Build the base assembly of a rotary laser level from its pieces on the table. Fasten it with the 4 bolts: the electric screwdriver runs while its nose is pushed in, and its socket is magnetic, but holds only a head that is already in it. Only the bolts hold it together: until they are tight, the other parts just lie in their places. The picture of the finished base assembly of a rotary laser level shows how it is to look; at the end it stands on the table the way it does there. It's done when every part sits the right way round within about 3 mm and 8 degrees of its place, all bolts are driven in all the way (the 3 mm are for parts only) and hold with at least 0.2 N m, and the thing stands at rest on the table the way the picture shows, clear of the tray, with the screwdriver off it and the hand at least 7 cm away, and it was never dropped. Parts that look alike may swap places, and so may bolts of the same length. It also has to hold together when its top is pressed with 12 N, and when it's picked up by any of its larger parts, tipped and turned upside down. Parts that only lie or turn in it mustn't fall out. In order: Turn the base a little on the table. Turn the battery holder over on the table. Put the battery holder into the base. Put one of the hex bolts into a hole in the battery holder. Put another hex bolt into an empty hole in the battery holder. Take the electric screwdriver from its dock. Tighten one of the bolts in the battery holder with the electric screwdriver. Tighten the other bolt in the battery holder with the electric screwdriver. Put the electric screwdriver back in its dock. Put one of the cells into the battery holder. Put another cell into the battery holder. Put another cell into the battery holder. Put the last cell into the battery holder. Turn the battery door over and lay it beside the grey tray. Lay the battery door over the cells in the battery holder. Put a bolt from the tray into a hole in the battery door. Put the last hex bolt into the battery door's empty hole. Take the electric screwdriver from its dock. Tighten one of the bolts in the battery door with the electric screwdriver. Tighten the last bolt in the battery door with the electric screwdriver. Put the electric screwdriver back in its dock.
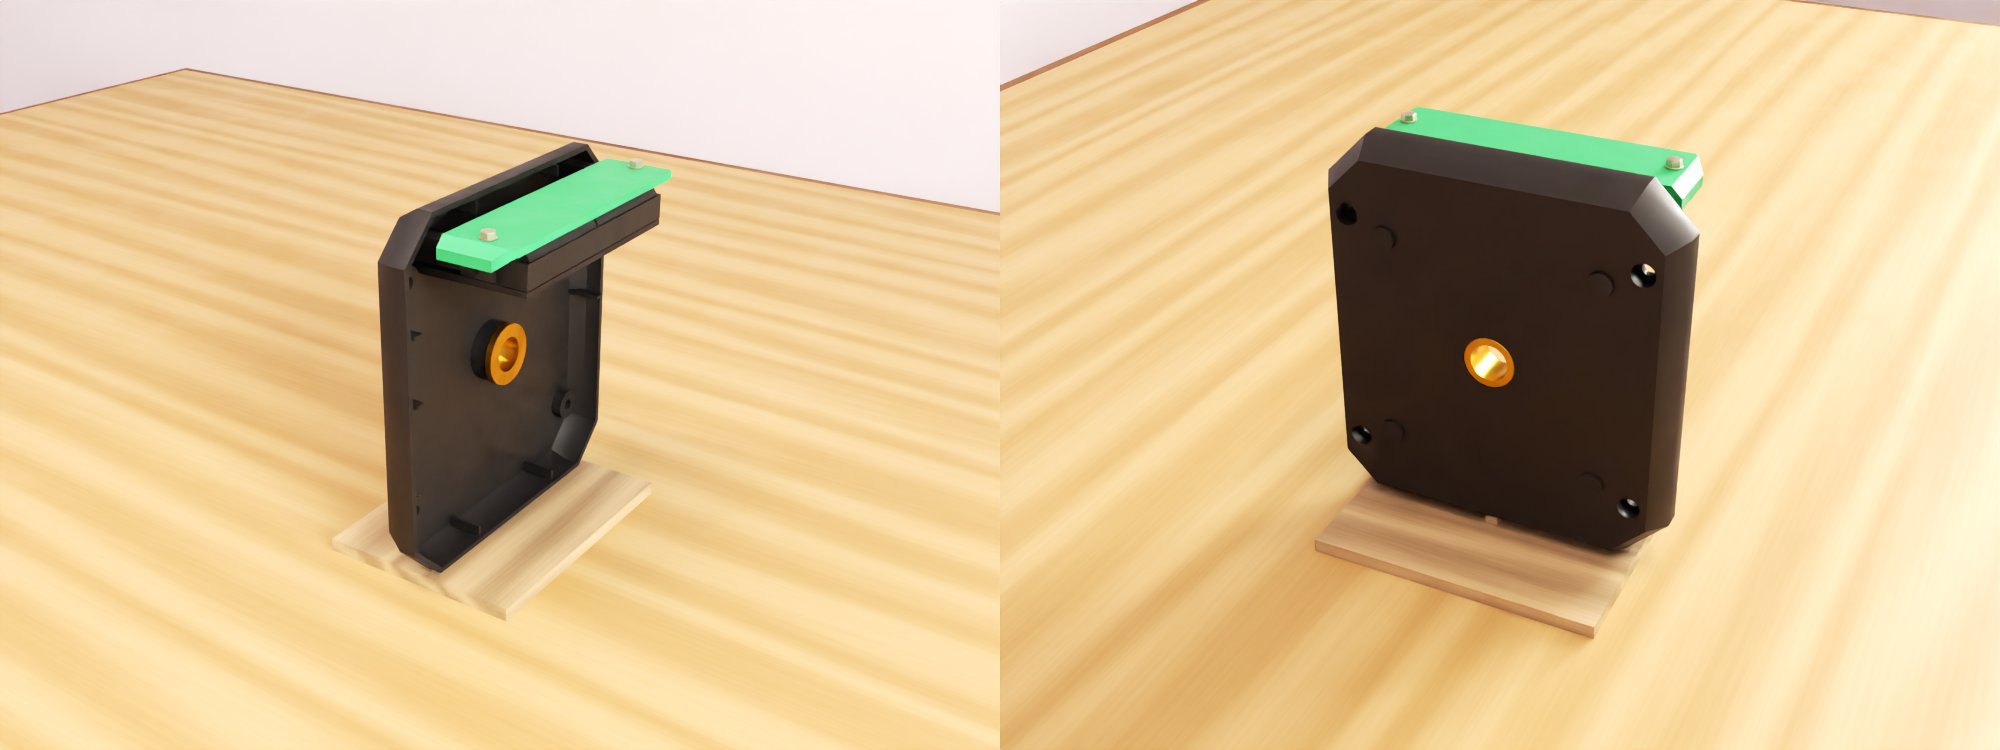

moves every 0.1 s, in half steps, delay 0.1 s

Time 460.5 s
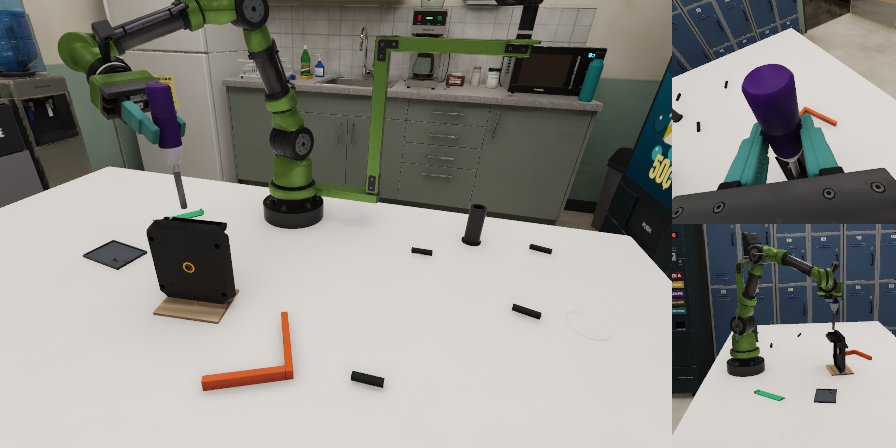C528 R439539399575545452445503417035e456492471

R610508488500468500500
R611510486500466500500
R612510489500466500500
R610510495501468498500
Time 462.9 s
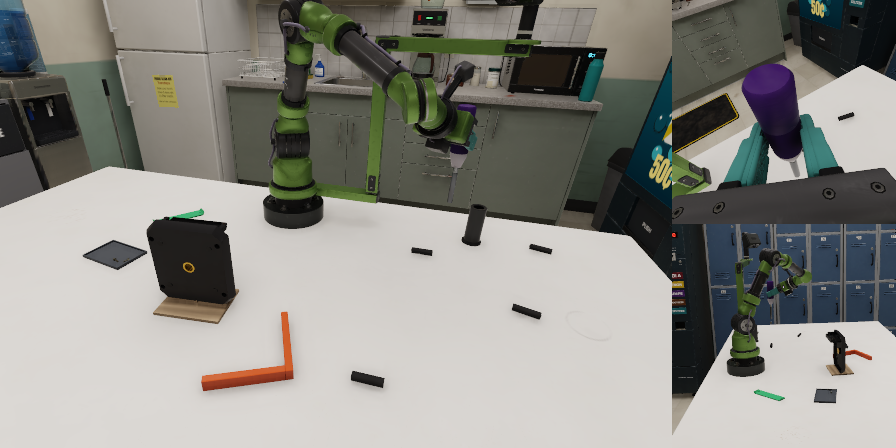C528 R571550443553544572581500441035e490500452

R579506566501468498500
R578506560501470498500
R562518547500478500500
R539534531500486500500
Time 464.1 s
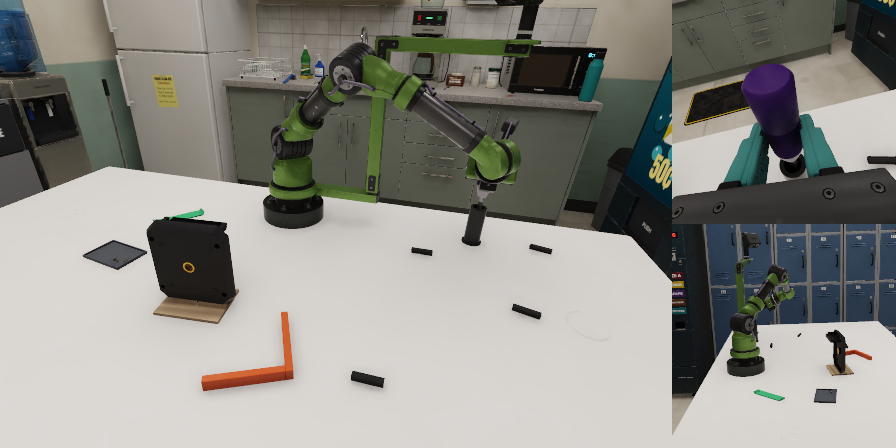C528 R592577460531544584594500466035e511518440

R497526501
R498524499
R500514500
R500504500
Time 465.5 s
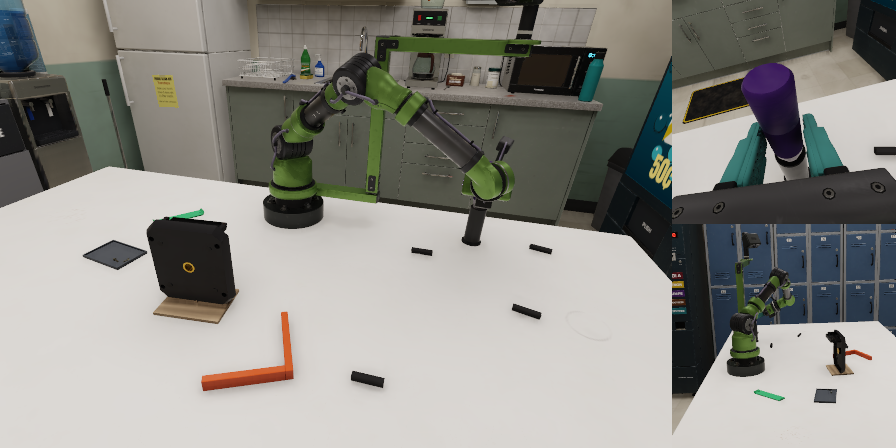C528 R592585460531544585594500466055e512521438

hold
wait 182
R499498497
R494494484
R488490468
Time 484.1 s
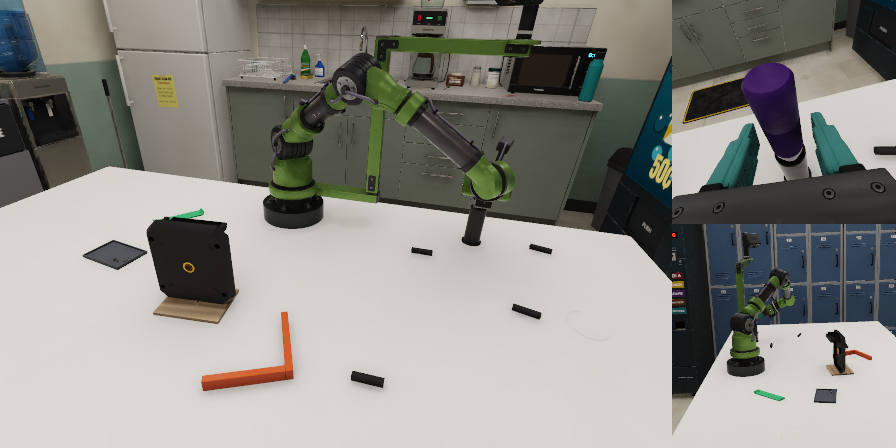C528 R592584460531544585594500466056e512521438

R484484455
R480478450
R476484457496494502500
R471494471491486503494
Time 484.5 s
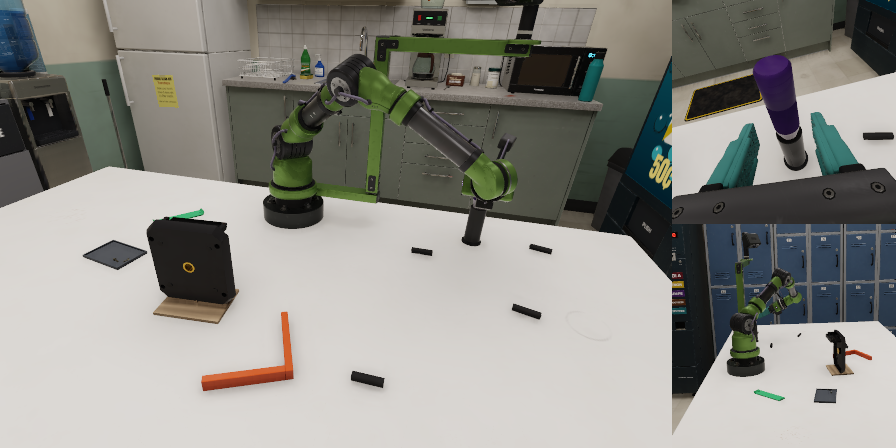C528 R587580449529545585594500467056e509522436

R468506486485478504500
R463516497481470504500
R460524502478468504504
R461526500479468503500
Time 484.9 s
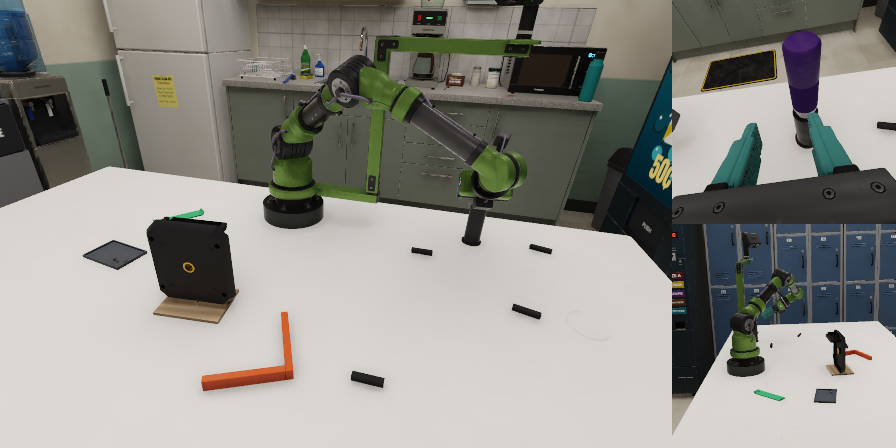C528 R580583448514555582599500484050e510522436

R463526501479468503500
R463524501478466500500
R461524500479466498500
R462524499479468498500
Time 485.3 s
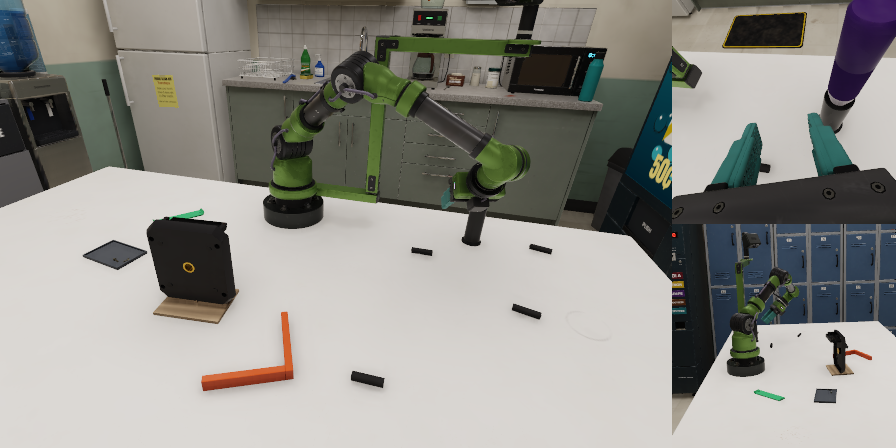C528 R571589448492569572599500511050e511520439

R464524500478468497500
R464522500479468495500
R464522500480468494500
R467524499480468494493
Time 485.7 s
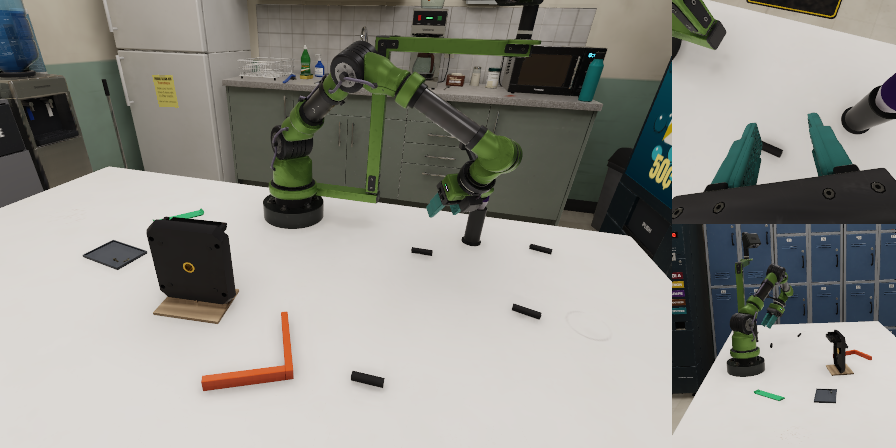C528 R563594448480580557594500534050e510515443

R468524498480468491500
R466524496481468489500
R468522498481468489500
R470522499482468488500
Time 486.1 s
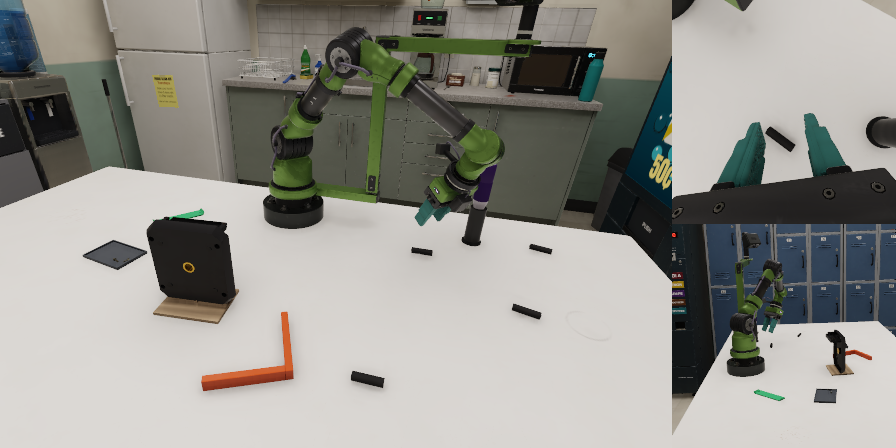C528 R556599447474589538583500556043e507509448

R470522499485468487500
R467524499485468487500
R468522500486468485500
R471522500487468484500
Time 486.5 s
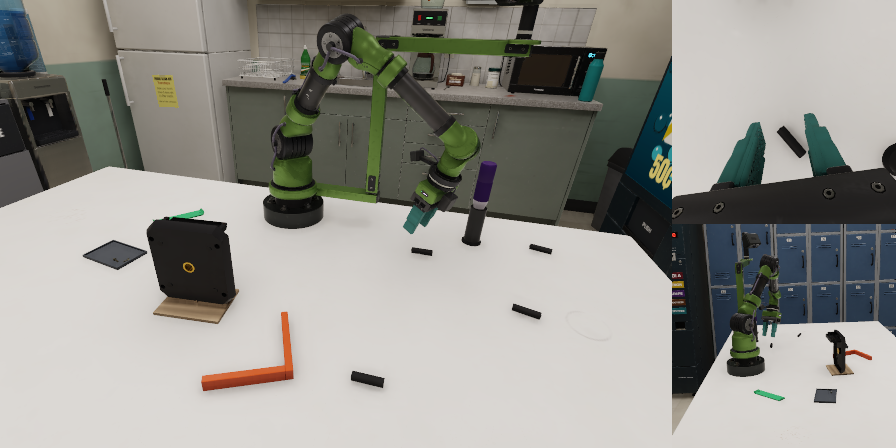C528 R550604447476594523569500572043e504505451

R471522500487470484500
R471520500488470482500
R471520500489468480500
R471520500489468480500
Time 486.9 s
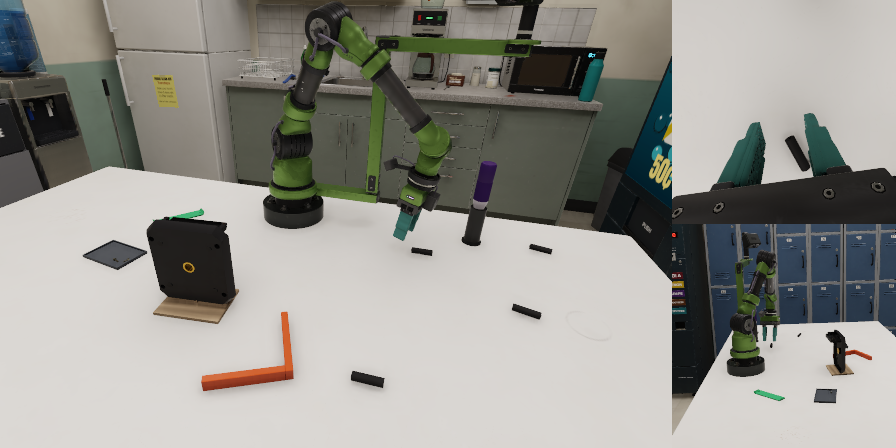C528 R543609447487599508547500588043e496498457

R474518502491470482500
R479516503494472484493
R484512502496480488500
R490508500498488492500
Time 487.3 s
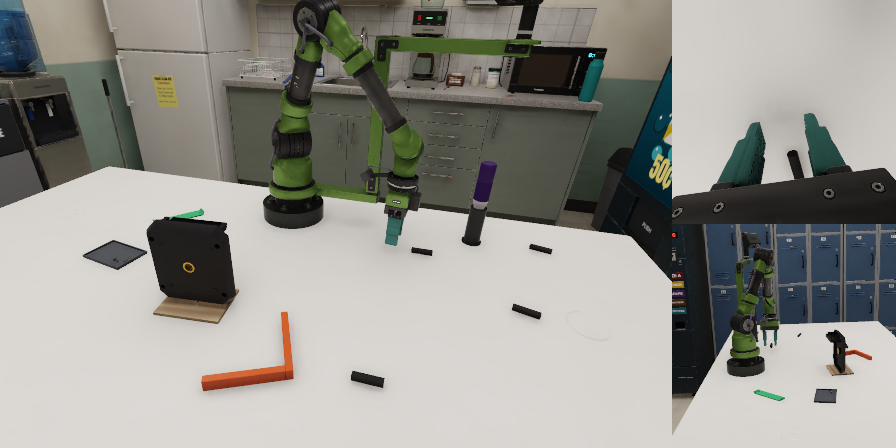C528 R538613447497600501530500595043e492496460

R494504501498494496500
hold
R500500500500500500500
hold
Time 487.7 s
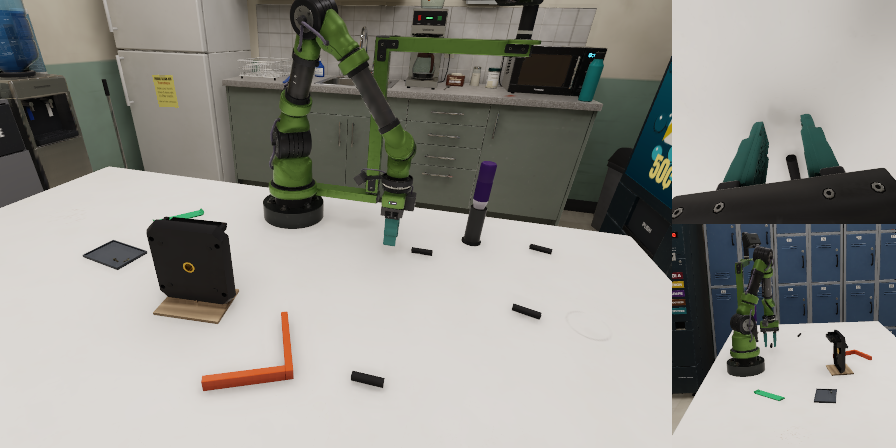C528 R537613447500600500526500597036e490495461

hold
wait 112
R501500498500502500464
R507500497500508500500
R514500497500514500500
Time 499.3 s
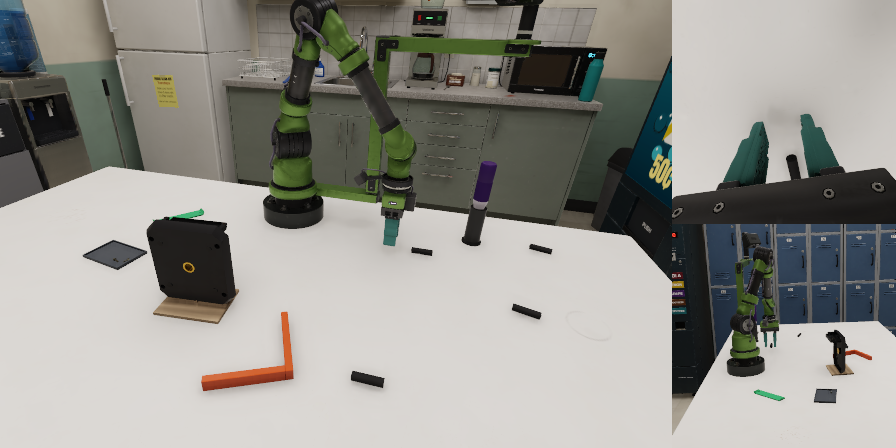C528 R538613447500600500528500596036e491495460

R519500496500522500500
R523500494500528500500
R528500495500532500500
R529500496500534500500
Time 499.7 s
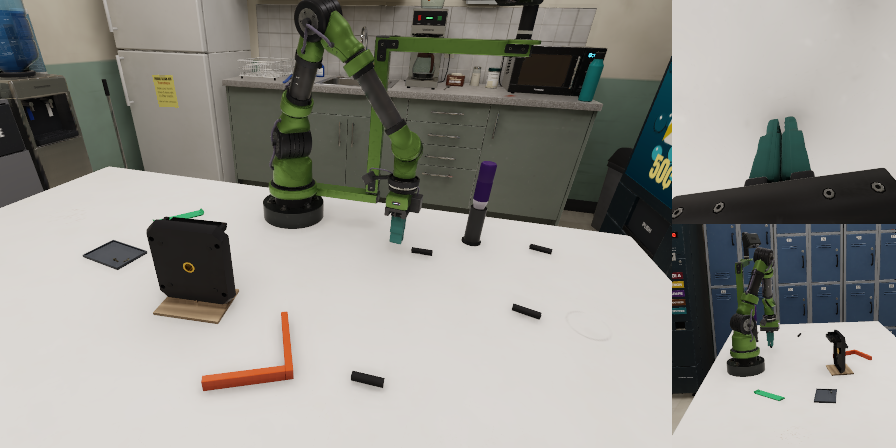C528 R542613446500600500544500590000e494497459

R529498493498534499500
R529498493498534499500
R529500493500534500500
R531500494501534498500
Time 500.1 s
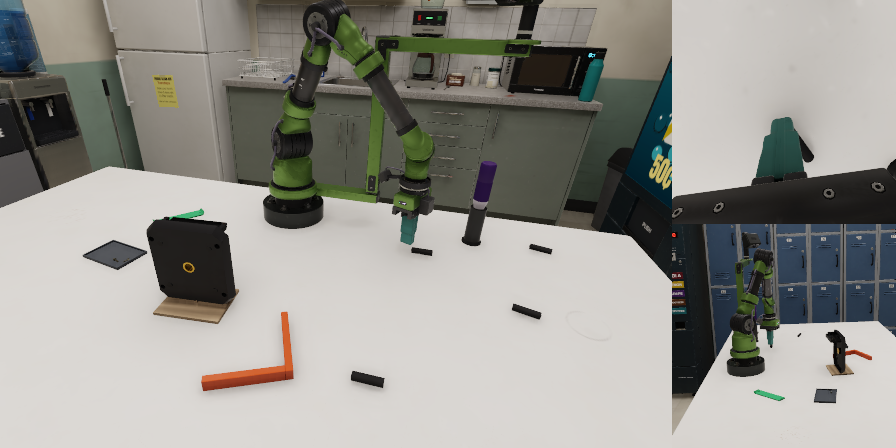C528 R548613445500600500566500575000e498498459

R531500494501534498500
R526500494500532500500
R521502495500528500500
R514506497500520500500
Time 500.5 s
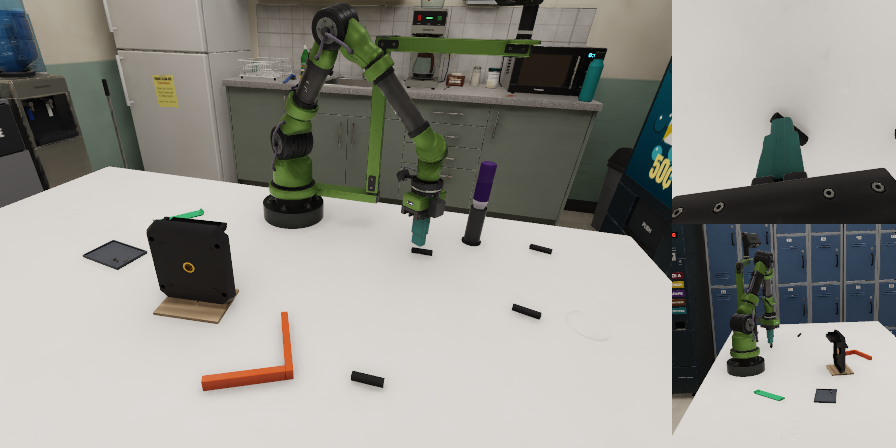C528 R555613444500600500582500557000e502500458

R510514500498512499500
R507516500
R503510499500500500500
hold
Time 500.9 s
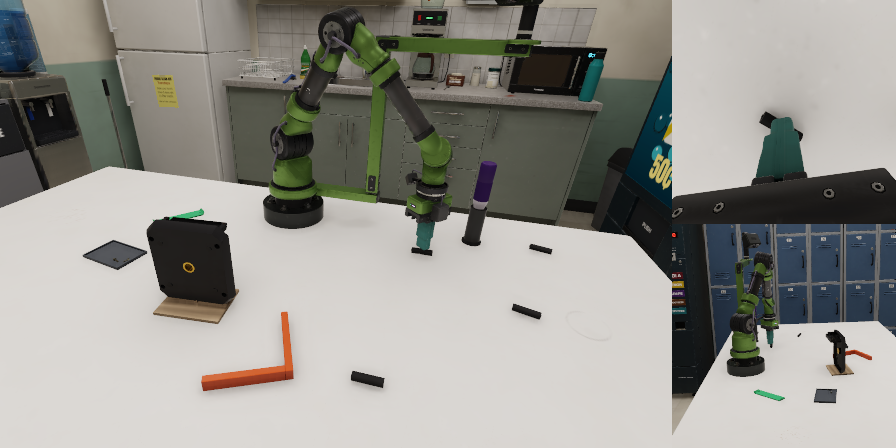C528 R556616443501600500586500550000e504502458

hold
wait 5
R500504500
hold
R500504500
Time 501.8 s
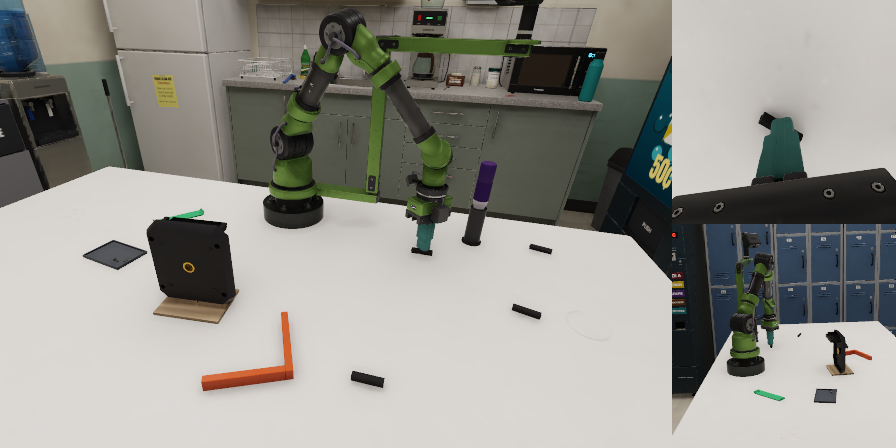C528 R557616443501600500586500551000e505502457

R499504494
R498504489
R496502485
R496502485
R497502486
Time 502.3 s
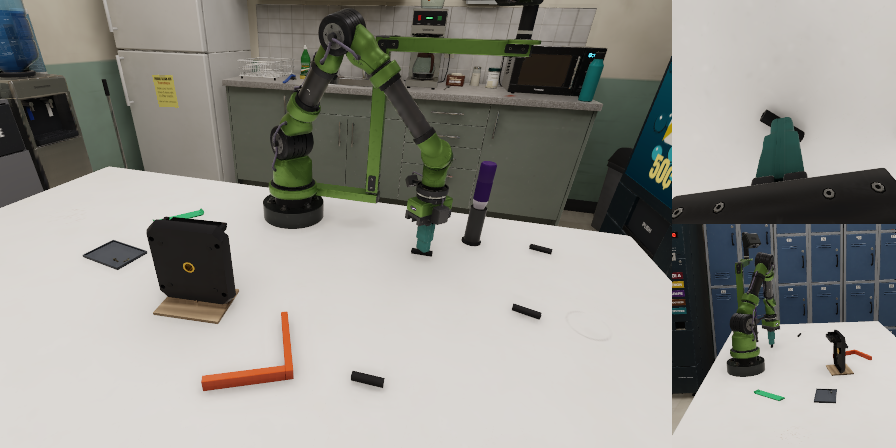C528 R556616441500600500586500551000e504502457

R498502489
R497502491
R497502493
R499502497
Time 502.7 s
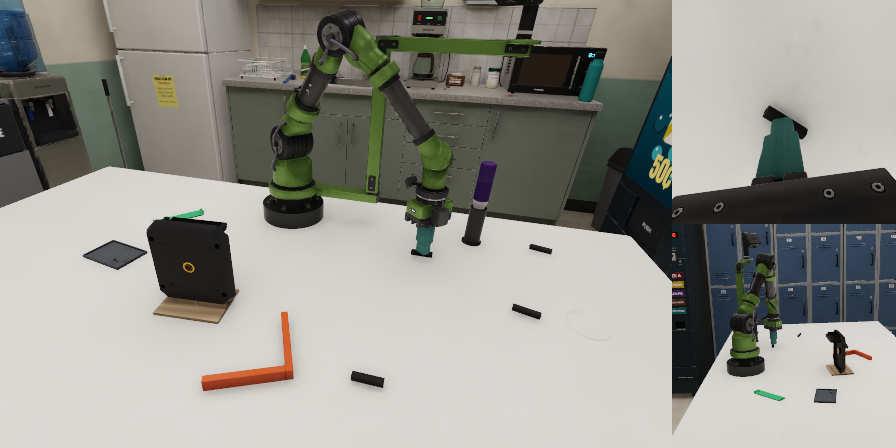C528 R555616439500600500586500551000e504502456

hold
R500502500
hold
hold
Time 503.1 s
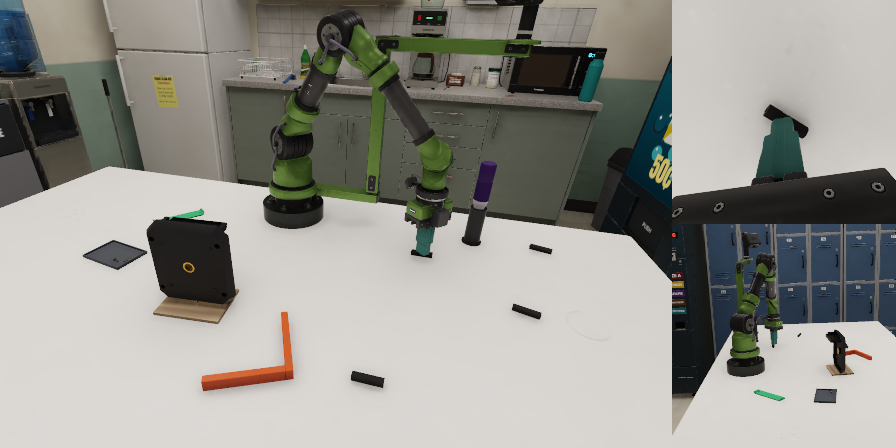C528 R555616438500600500586500550000e504502455

hold
hold
hold
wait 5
R500498500
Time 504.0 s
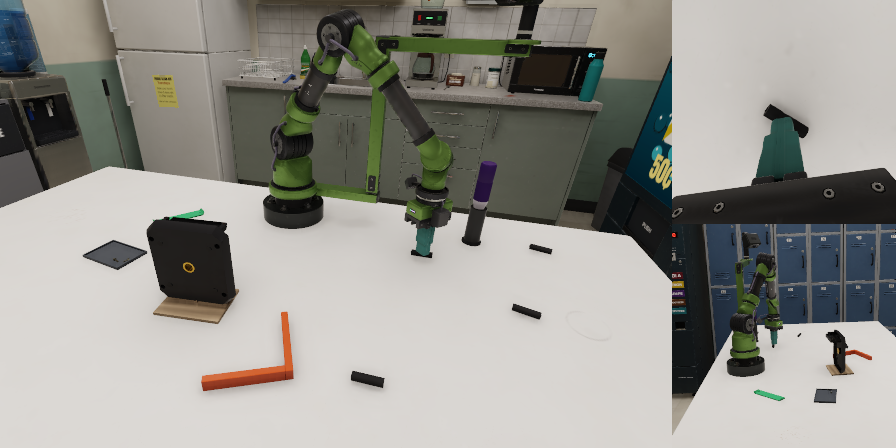C528 R555616438500600500586500550000e504502455

R500494500500502500500
R502490501
R502490501498508499514
R502494501497518498509
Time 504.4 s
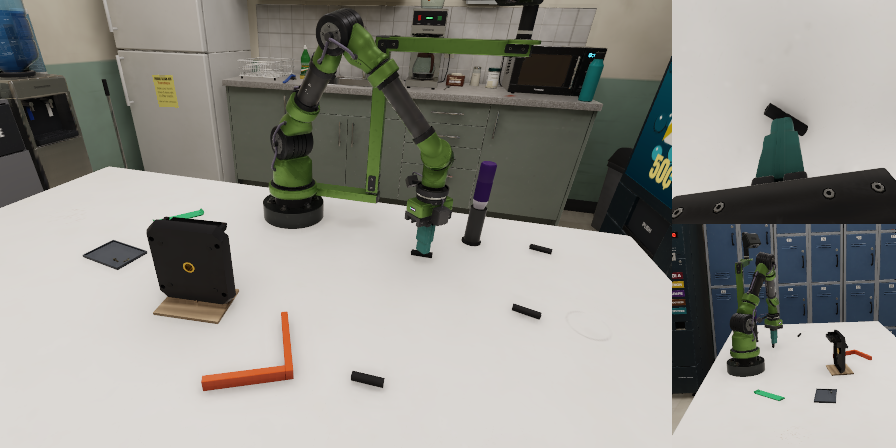C528 R555614438501600500587500549000e503502456

R501498503497526498517
R501500503497530498500
R502500501494534498513e499498504
R502498501494534498500
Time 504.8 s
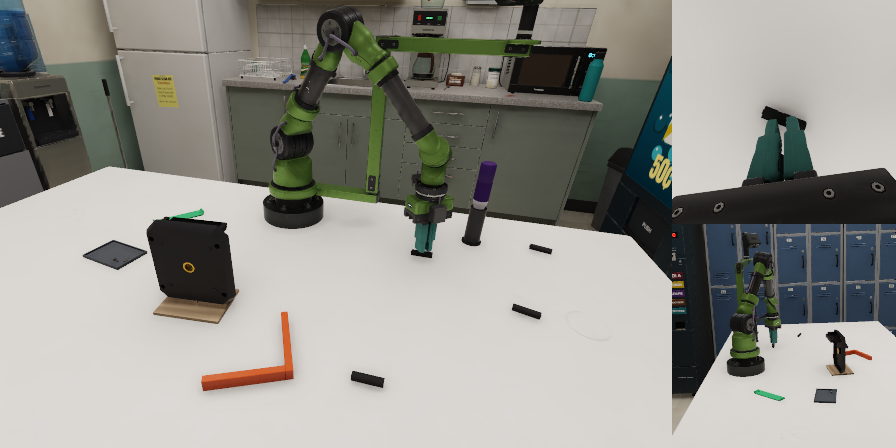C528 R556614439502600497595499531016e503501459

R500500500494534498513e497498501
R501500503494534498500e498500499
R501502503494536498510
R501500503494536501500e504502501
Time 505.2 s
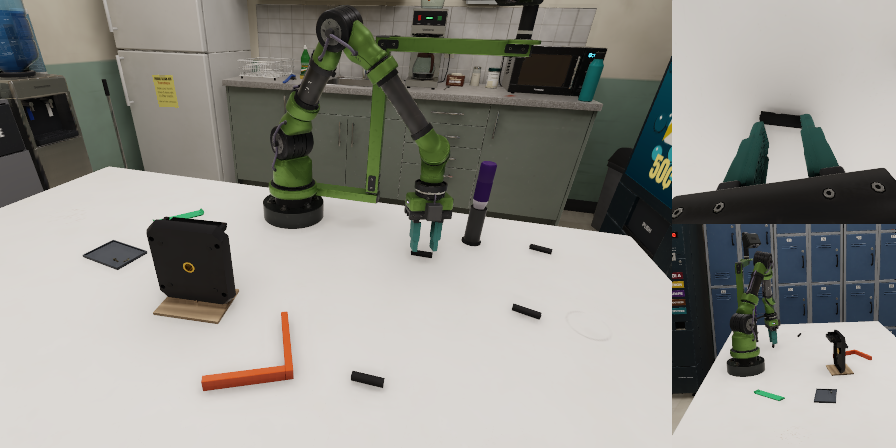C528 R556614439501600491600499501046e503500459

R502500501494532501500
R502500501496530499500e502504494
R499500502496526499511
R499502502497518501500e500504493
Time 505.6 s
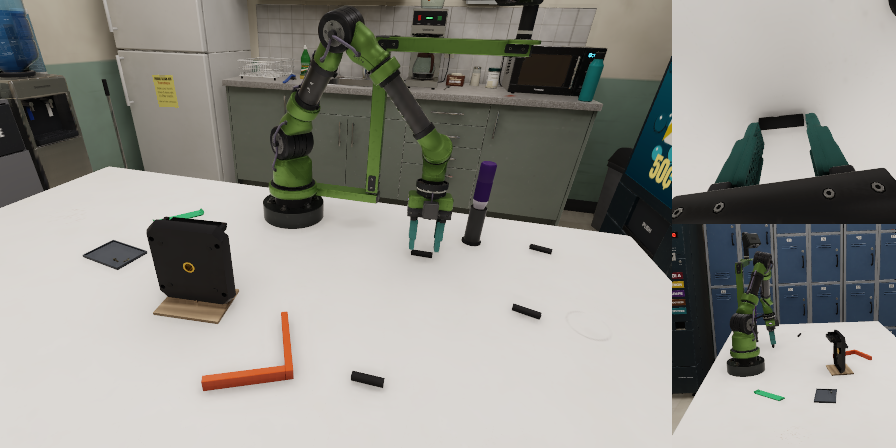C528 R556614440499599488598499481053e504501459

R499502502497510501500
hold
R500500500
hold
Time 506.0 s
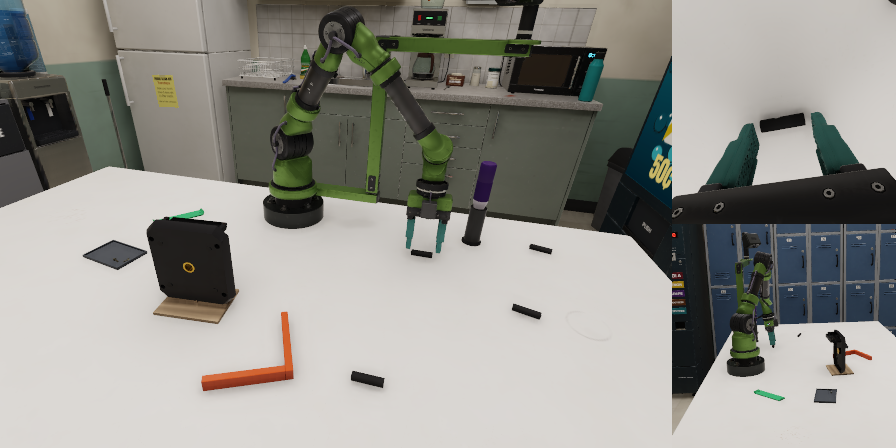C528 R556614440498599487597499475057e504501458

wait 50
R500502500503500499500
R499506502506500499500
R499510502507500500500
R499510502
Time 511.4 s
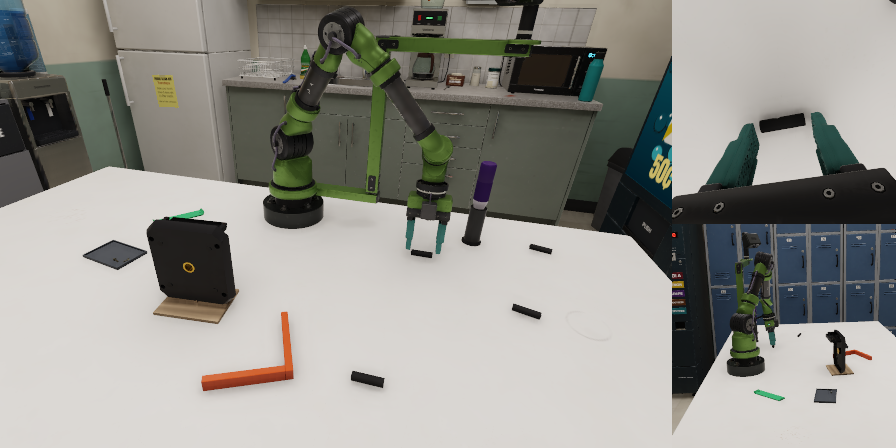C528 R556615440498599489597499475057e504502457

R500508500
hold
hold
R500500500500500500495
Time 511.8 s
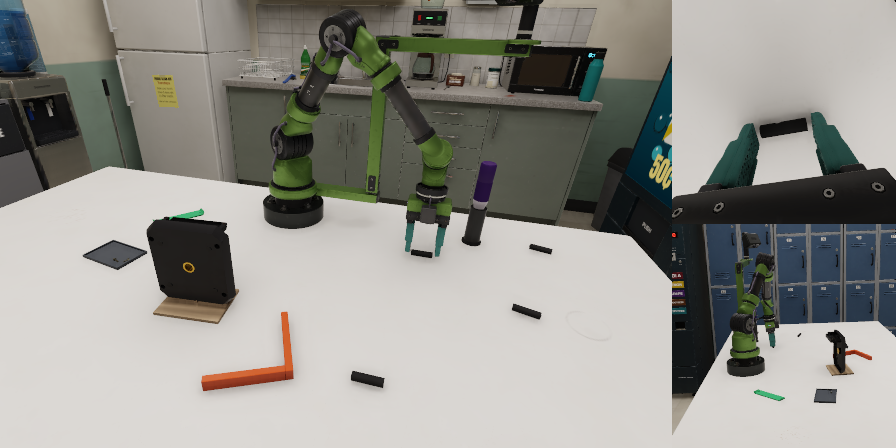C528 R556617440498600490597500475057e505503456

hold
hold
hold
R500500500500500500495
hold
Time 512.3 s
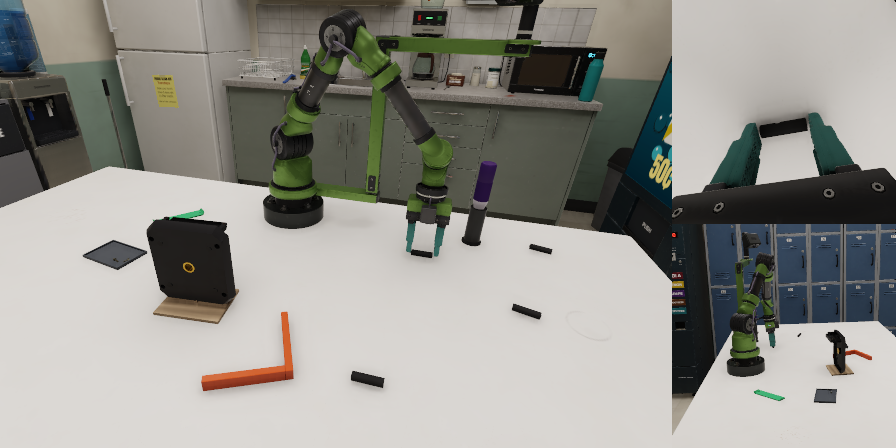C528 R556617440498600490597500474052e505503456

R500500500500500500495
hold
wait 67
R498494499
R497476498
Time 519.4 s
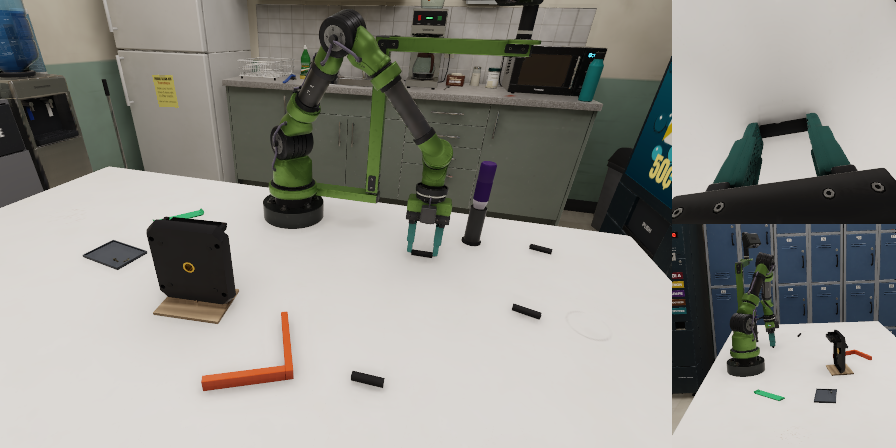C528 R556617440498600490597500474048e505503456

R490458493
R471446478501500498500
R453440463503498499500
R441440455
